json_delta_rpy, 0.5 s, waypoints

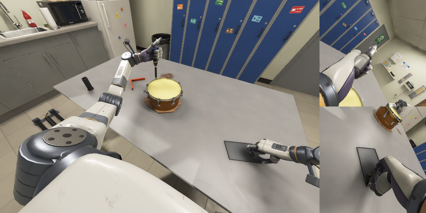R 509 -258 10, 0 0 -100, 29 96 0, 4, tips 18 33 106, 18 61 107, 6 43 74, -10 40 66, -21 39 60. L 670 369 315, -1 -100 10, -99 -1 -16, 0, tips 66 -95 80, 22 -36 68, 5 -34 66, -11 -32 64, -27 -37 69. Base. Head 32 48. Camera 117 43 560, 57 36 -74, 54 -84 0

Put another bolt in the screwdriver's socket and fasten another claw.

{"right": {"position": {"x": -0.3, "y": -0.4, "z": 0.1}, "thumb": {"thumb_x": 0.0, "thumb_y": -0.1, "thumb_z": 0.0}, "index": {"index_x": -0.1, "index_y": 0.2, "index_z": 0.1}, "middle": {"middle_x": 0.0, "middle_y": 0.0, "middle_z": 0.1}, "little": {"little_x": 0.3, "little_y": 0.0, "little_z": 0.1}}, "left": {"position": {"x": 0.0, "y": 1.2, "z": -4.1}, "rotation": {"roll": 0.3, "pitch": 0.0, "yaw": 0.0}, "thumb": {"thumb_x": -1.2, "thumb_y": -0.6, "thumb_z": 0.1}, "index": {"index_x": 0.2, "index_y": -0.3, "index_z": -3.5}, "middle": {"middle_x": 0.0, "middle_y": -3.5, "middle_z": -5.2}, "ring": {"ring_x": -0.2, "ring_y": -2.7, "ring_z": -4.4}, "little": {"little_x": -0.2, "little_y": -1.2, "little_z": -2.4}}, "base": {"forward": 0.0, "left": -0.1, "turn_left": 0.0}}
